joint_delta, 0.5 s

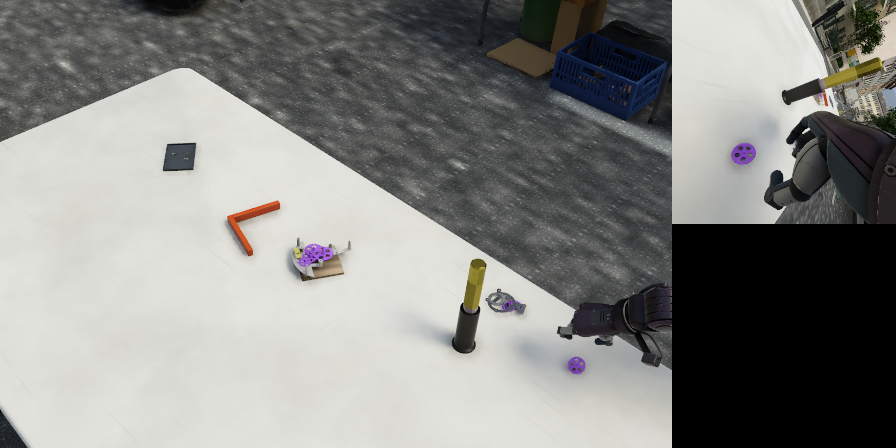R joints 3 12 54 88 -21 -67 8, 248 -574 70, -32 -15 -93, 42 -91 0, 25, tips 13 13 90, 13 65 92, 5 37 62, -8 34 55, -18 33 50. Torso joints 770. Base. Camera 1250 -395 1164, -59 -46 -66, -61 79 1

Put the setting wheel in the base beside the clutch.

R552506397359249501594499t500500500i500500499m500500500r500500500l501500500 B500500500
